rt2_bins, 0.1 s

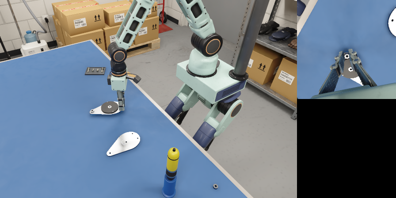R 430 -90 36, 0 -1 -100, 56 83 -1, 16. Camera 769 655 752, -42 -64 -64, -84 54 1

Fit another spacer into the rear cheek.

0 128 128 128 128 128 128 200
